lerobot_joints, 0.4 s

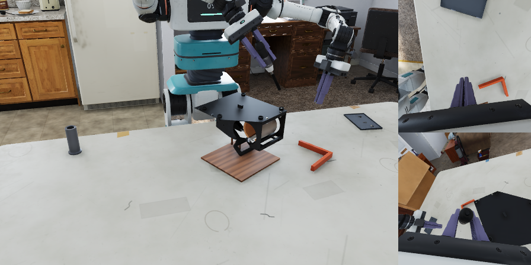R joints 124 14 -111 114 70 -45 118, 471 105 329, 53 47 -71, 12 -86 -49, 30. L joints 39 77 -44 106 90 -80 129, 406 368 134, 5 -23 -97, 97 26 -1, 2. Torso joints 386. Base. Camera 1528 -378 659, -86 20 -47, 23 97 0
{"right_j1.pos": 123.6, "right_j2.pos": 14.0, "right_j3.pos": -110.5, "right_j4.pos": 113.6, "right_j5.pos": 69.9, "right_j6.pos": -44.5, "right_j7.pos": 118.0, "right_grip.pos": 23, "left_j1.pos": 39.4, "left_j2.pos": 76.8, "left_j3.pos": -44.3, "left_j4.pos": 106.5, "left_j5.pos": 90.2, "left_j6.pos": -80.5, "left_j7.pos": 129.4, "left_grip.pos": 1, "t1.pos": 386.3, "forward.pos": 0.0, "left.pos": 0.0, "turn_left.pos": 0.0}

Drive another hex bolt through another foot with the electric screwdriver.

{"right_j1.pos": 118.2, "right_j2.pos": 8.9, "right_j3.pos": -109.5, "right_j4.pos": 123.2, "right_j5.pos": 49.9, "right_j6.pos": -56.4, "right_j7.pos": 147.2, "right_grip.pos": 1, "left_j1.pos": 46.0, "left_j2.pos": 62.4, "left_j3.pos": -44.4, "left_j4.pos": 102.7, "left_j5.pos": 93.1, "left_j6.pos": -88.6, "left_j7.pos": 118.5, "left_grip.pos": 0, "t1.pos": 387.8, "forward.pos": 0.0, "left.pos": 0.0, "turn_left.pos": 0.0}
